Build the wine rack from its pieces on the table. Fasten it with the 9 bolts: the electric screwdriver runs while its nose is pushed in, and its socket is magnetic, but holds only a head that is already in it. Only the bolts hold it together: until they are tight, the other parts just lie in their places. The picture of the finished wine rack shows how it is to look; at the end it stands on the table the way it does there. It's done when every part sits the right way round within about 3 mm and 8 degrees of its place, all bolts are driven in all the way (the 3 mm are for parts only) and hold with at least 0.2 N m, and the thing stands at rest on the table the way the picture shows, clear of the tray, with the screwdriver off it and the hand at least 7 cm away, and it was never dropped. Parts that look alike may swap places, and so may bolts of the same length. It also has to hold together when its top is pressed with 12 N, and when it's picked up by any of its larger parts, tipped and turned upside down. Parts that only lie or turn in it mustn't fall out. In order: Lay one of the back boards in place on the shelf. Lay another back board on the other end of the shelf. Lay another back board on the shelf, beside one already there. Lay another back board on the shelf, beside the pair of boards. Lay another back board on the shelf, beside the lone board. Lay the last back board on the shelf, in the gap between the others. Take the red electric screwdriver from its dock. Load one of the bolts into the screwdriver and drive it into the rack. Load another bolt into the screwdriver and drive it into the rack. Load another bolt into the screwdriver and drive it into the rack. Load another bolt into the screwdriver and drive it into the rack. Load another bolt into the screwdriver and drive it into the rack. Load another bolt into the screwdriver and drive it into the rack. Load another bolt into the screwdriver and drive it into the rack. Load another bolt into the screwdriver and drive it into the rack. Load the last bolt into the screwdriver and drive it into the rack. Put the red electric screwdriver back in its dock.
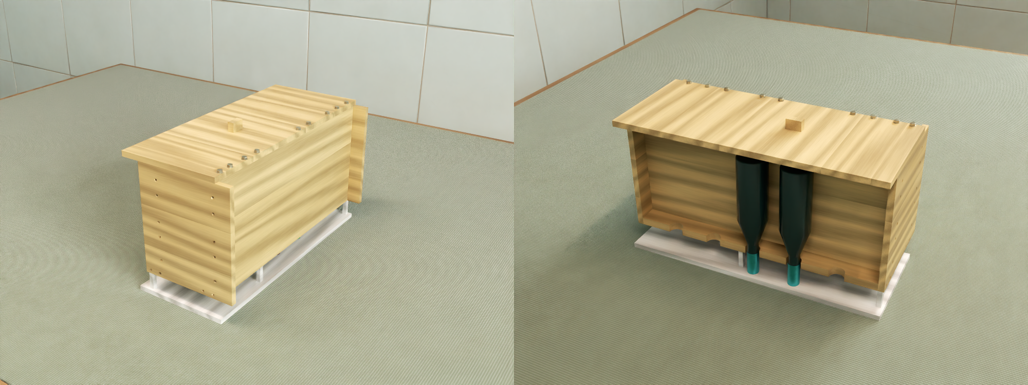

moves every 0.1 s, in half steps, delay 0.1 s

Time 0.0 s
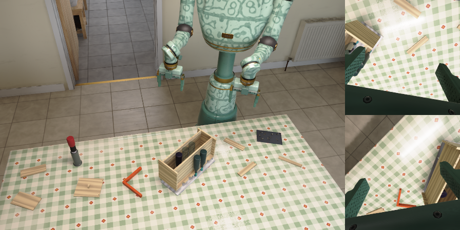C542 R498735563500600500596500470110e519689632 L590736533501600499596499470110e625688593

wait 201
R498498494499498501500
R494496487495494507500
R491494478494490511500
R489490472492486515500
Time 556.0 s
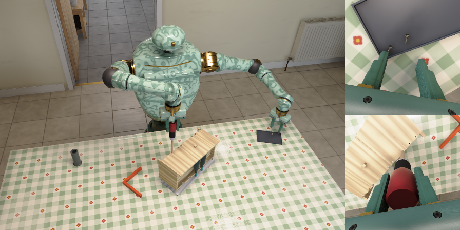C542 R504744493501600498402500481036e435691522 L659820572499600501429498570044e627747634

hold
R499500501
R500500503
hold
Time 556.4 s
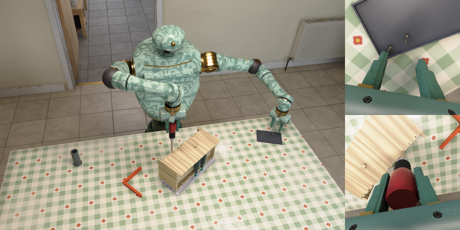C542 R504745493501600498402500481036e435692522 L659820572499600501429498570044e627747634

R501504501
R499506501500500500500 L500498500
R499496501
hold
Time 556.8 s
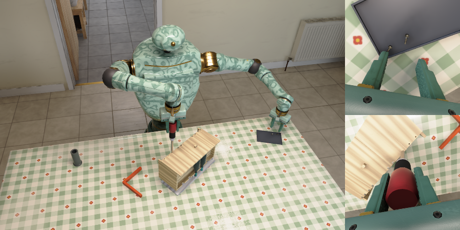C542 R504745493501600498402500481036e435691522 L659820572499600501429498570044e627747634

R500498500
L499500501
hold
hold
hold
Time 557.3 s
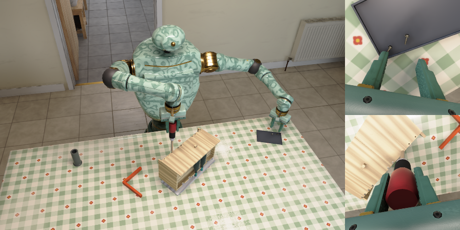C542 R504745493500600498402500481036e435691522 L659820572499600501429498570044e627747634

hold
R499498499
R496500498
hold
R497498500
R497496500
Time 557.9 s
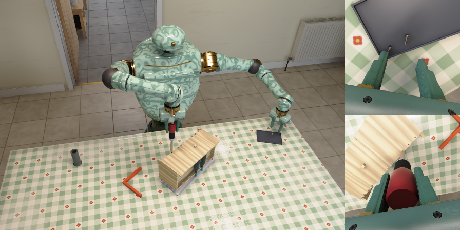C542 R504745493501600498402500481036e435692522 L659820572499600501429498570044e627747634

hold
R501498501
R503500503
R501502501
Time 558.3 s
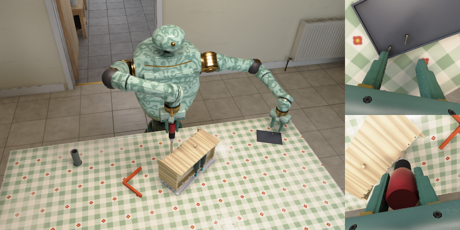C542 R504745493501600498402500481036e435692522 L659820572499600501429498570044e627747634

R499504501
R499504501
R499504501
R499502501
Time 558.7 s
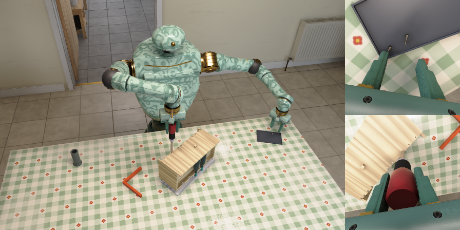C542 R504747493501600498402500481036e434693521 L659820572499600501429498570044e627747634

R499500501
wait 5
R500502500
R500506500
hold
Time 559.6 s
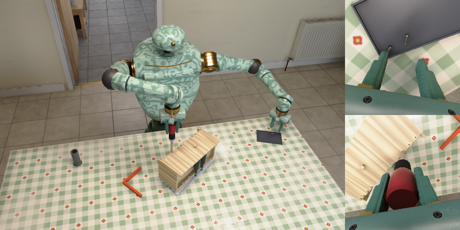C542 R504747493501600498402500481036e435693521 L659820572499600501429498570044e627747634

hold
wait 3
R499506499
R499508499
hold
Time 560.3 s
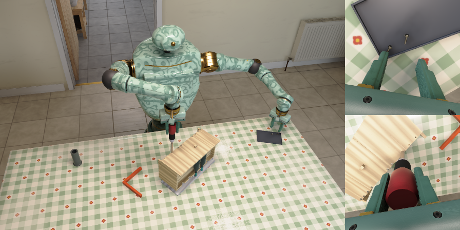C542 R504747493501600498402500481036e434693521 L659820572499600501429498570044e627747634

R500508500
hold
R500508500
R499508499
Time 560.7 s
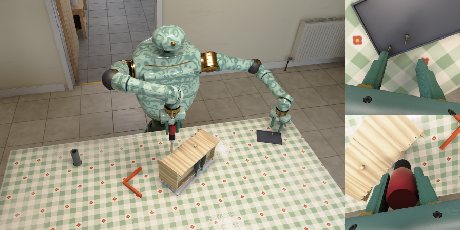C542 R504748493501600498402500481036e435693521 L659820572499600501429498570044e627747634

hold
R499510499
hold
hold
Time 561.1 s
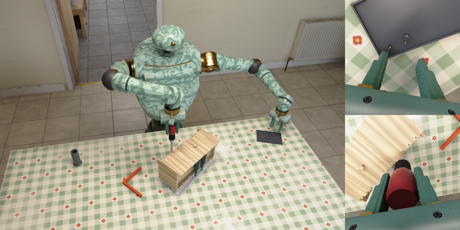C542 R504748493501600498402500481036e434693521 L659820572499600501429498570044e627747634

hold
hold
hold
R500510500
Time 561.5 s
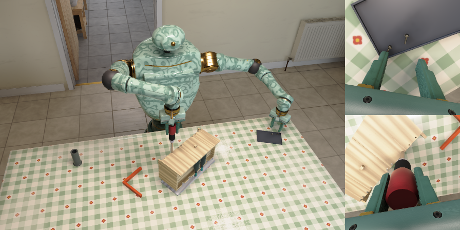C542 R504748493501600498402500481036e434693521 L659820572499600501429498570044e627747634

hold
hold
hold
R499508499
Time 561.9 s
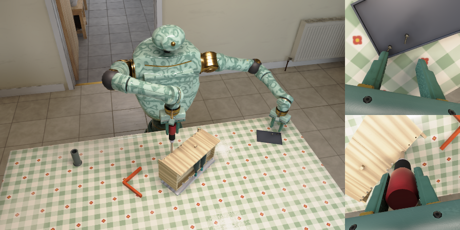C542 R504748493501600498402500481036e434693521 L659820572499600501429498570044e627747634

hold
R499510499
hold
hold
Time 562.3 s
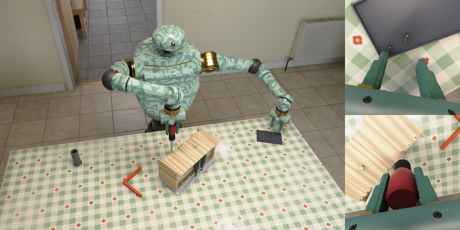C542 R504748493501600498402500481036e434694521 L659820572499600501429498570044e627747634

hold
hold
hold
R499510499
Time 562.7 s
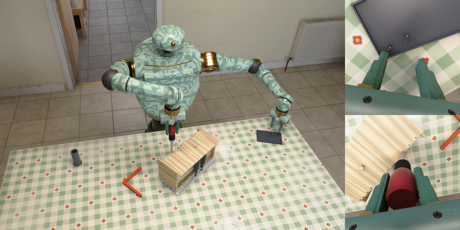C542 R504748493501600498402500481036e434694521 L659820572499600501429498570044e627747634

hold
hold
L496502496500500500485
L487508488
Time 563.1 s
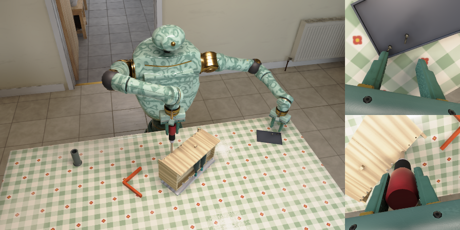C542 R504748493501600498402501481036e434694521 L659821572499600501429498570042e627747634

L479514479500498500469
R499510499 L477518475
L483518478500498500500
L490516485
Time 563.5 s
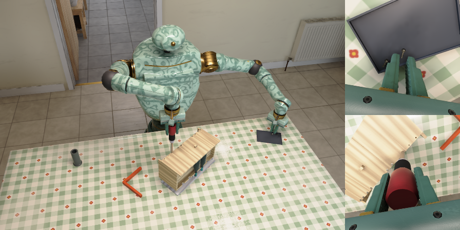C542 R504749493501600498402501481036e434694521 L654824567499600502428498569011e628748631

L493514493
L496514498
L497510500
hold
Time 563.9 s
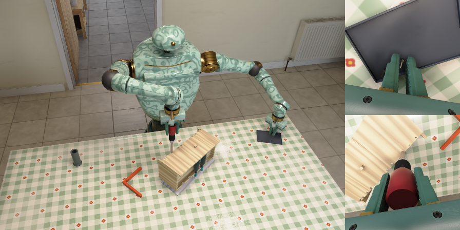C542 R504749493501600498402501481036e434694521 L653827566499600501428498569011e628749630

R500510500 L500500500
hold
hold
R499510499
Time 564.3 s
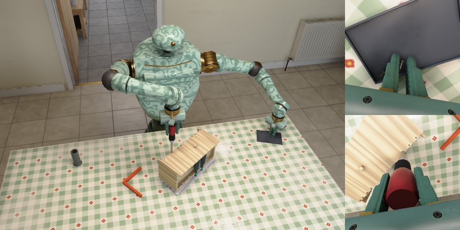C542 R504749493501600498402500481036e434694521 L653827566499600501428498569011e628749630

hold
L500500500
hold
hold
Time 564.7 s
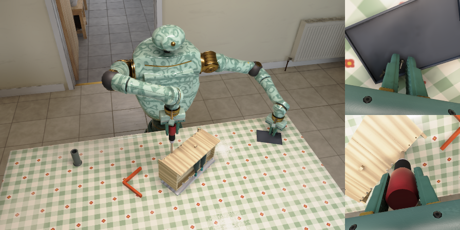C542 R504749493501600498402501481036e434694521 L653827566499600501428498569011e628749630

L500500500500500500489
R499510499
hold
hold
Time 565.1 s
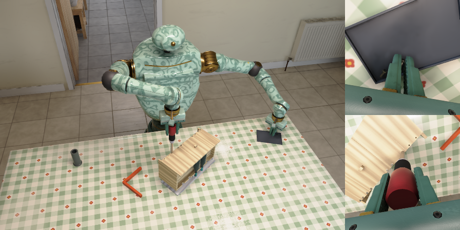C542 R504749493501600498402501481036e434694521 L654827566499600501428498569006e628749630

L500500497
L499494493
R499510499 L499490490
L498498489
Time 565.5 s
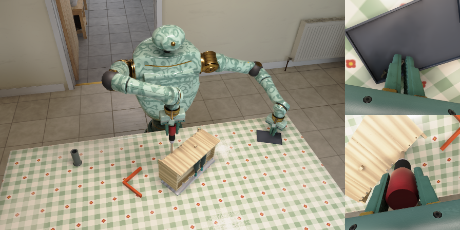C542 R504749493501600498402500480036e434694521 L653826565499600501428498569006e628748629

L498508491
L498508494
L499502499500500500514
L500500500500500500507
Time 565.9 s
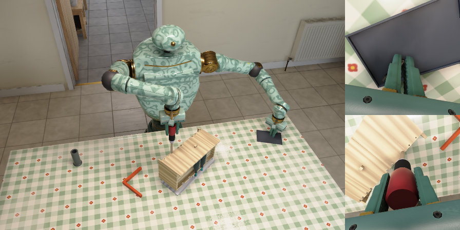C542 R504749493501600498402501481036e434694521 L653827564499600501428498569021e628749628

hold
hold
L499498499
L500486500
L504474504500500500521
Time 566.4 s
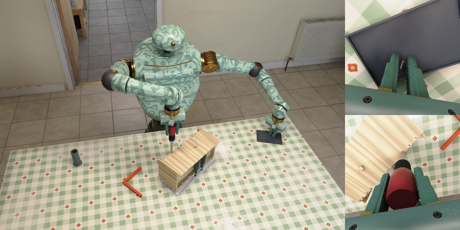C542 R504749493501600498402501481036e434694521 L653827564499600501428498569013e628748628

L516472518
L527478527500500500526
L525484526
L515490516
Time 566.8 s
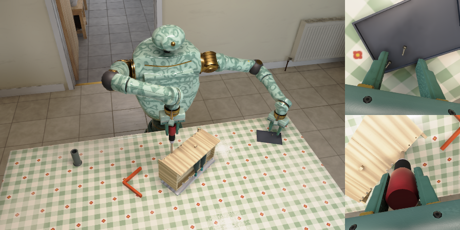C542 R504749493501600498402501481036e434694521 L658821569499600501428498569044e628746632

L507494507
hold
hold
hold
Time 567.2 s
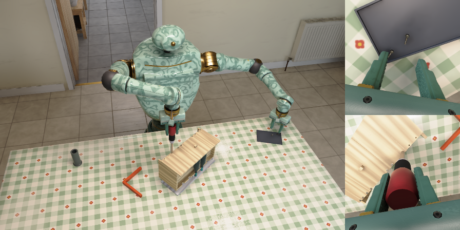C542 R504749493501600498402501481036e434694521 L659821570499600501428498569044e628746632

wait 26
L497502497500500500481
L491510492500502500500
L487516488500504500470
L487518485500504500500
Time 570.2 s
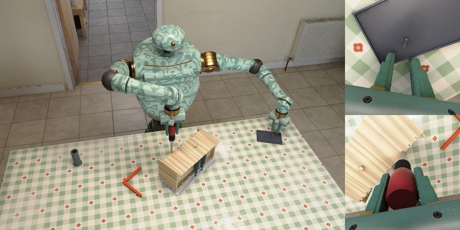C542 R504749493501600498402501481036e434694521 L657823568499600501429498570008e628746631

L490516485500504500500
L494514490
L496514496
L497514500
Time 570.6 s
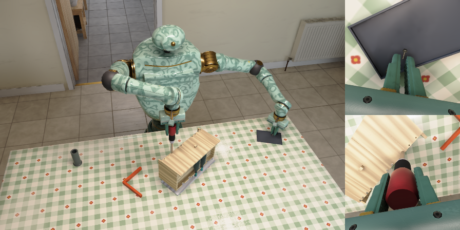C542 R504749493501600498402501481036e434694521 L655826566499600502430498571008e629747629

L500510500
L500506500
hold
hold
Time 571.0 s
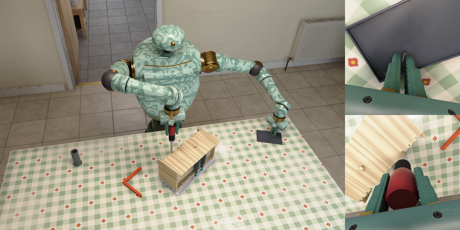C542 R504749493501600498402501481036e434694521 L655827567499600501430498571008e628747629

R501510499499500501500
hold
hold
hold
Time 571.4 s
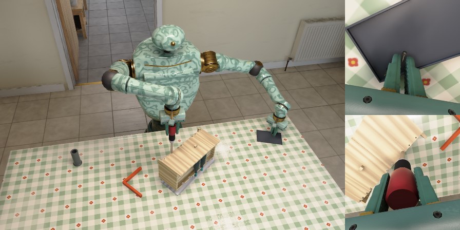C542 R504749493501600498402500481036e434694521 L655827567499600501430498571008e628747629

L499500499
hold
L499498499
L499498501500500500492
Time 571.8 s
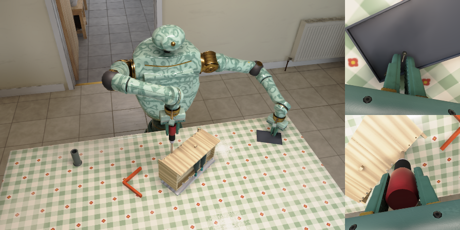C542 R504749493501600498402500481036e434694521 L655827566499600501430498571008e628747629

hold
L500500500
hold
hold
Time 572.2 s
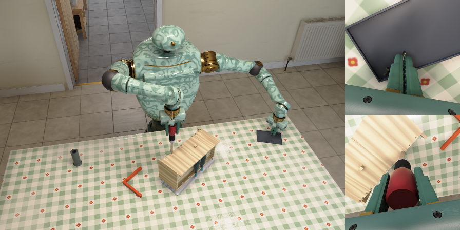C542 R504749493501600498402500481036e434694521 L655827567499600501430498571002e628747629

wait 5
L499498499
R499496499 L499484499499502501500
R499478499 L496466496498502504500e502490506
R515456511 L472450487498504513500
R534434526 L445442474497508521500
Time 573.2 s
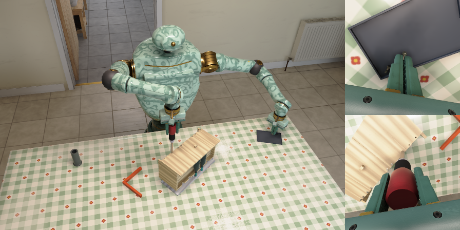C542 R505745493501600498402500481036e435692522 L653821565495600500431496573002e629745630

R549428540 L426440467494512527500
R555434547 L413442462493512528500
R558438548 L408444459492512531500
R558438545 L408446459492512531500
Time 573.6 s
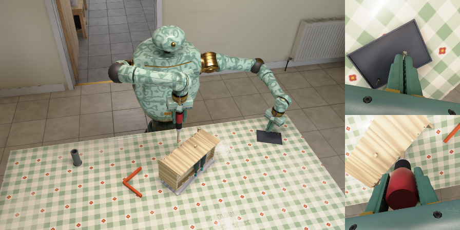C542 R515732501500600497402500481036e446684527 L638809559478598497438488578002e630742629

R554440540 L408448459491510529500
R545446535 L410450459488510529500e504496483
R528468523 L409448458488510529500
R515492511 L406446457488510529500e504492478
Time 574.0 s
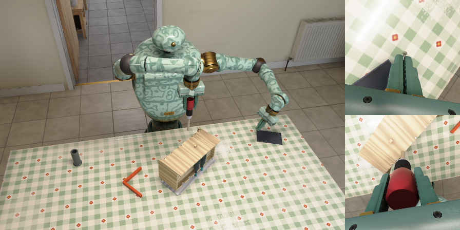C542 R526720509500600497402500481036e456679533 L619798550458591494448481583002e631740625

R505502503 L405444456488510529500
L408446453488508529500
L408450456485508529500
L406454457485508529500e488566468
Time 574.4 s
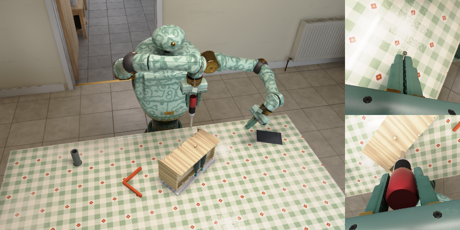C542 R527721510501600497402500481036e457679533 L599786541441580491458478588002e631742619

L409452458485508529500
L411448456485508529500
L411444456485508529500
L409442455484506527500
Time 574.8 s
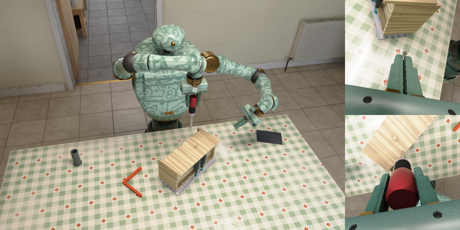C542 R527721510501600497402500481036e457679533 L580776533425565488468480593002e627756610

L408442453484506527500
L408444453484506527500e463558434
R499498501501500499500 L408446453484504527500
L408450453484504527500
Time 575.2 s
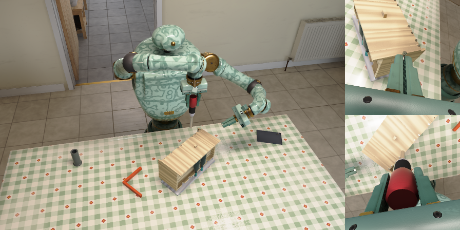C542 R527721510501600497402500481036e457679533 L561763524413548487477484596002e620767597

L408448456484504527500
L408448459483502529500
L413470462481502527500e436550452
L423500464483502526500
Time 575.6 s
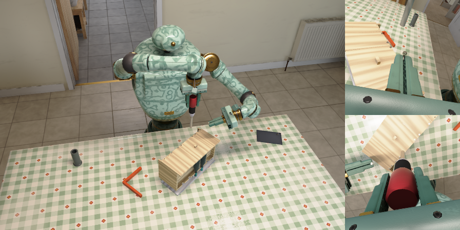C542 R527721510501600498402501481036e457680533 L540753514404525485483493598002e608776584

L439526474484500525500
L457540485486500523500
L465528494490500516500
L469508495495500507500
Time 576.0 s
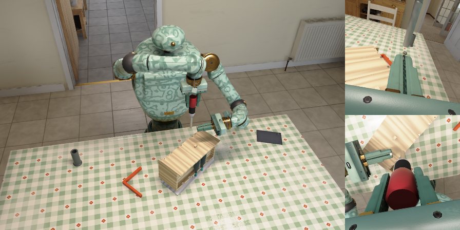C542 R527721510501600498402501481036e457680533 L530759510402509484484499599002e597786584

L479498497
hold
hold
hold
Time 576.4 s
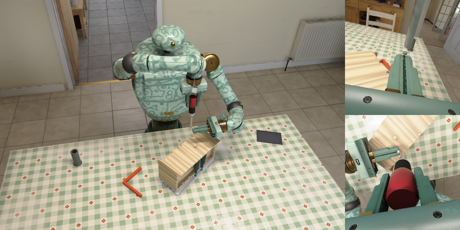C542 R527721510501600498402501481036e457680533 L527759510402507484484500599002e596786583

hold
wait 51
L496498501
L486500502
L481498503
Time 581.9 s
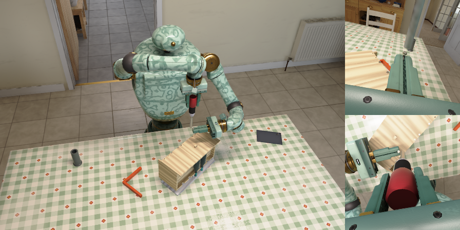C542 R527721510501600498402501481036e457680533 L525759510402507484484500599002e595787583

L486494502
L493492501
L496488501
L499488501
